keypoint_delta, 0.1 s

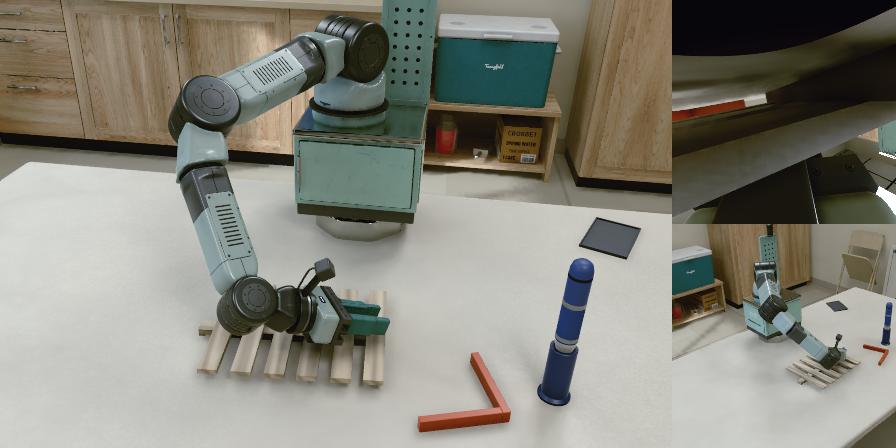R 73 636 856, 88 34 33, -35 0 94, 27. Camera 682, 1 47 88, 100 -1 0

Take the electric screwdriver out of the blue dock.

R500497499500500500500500500
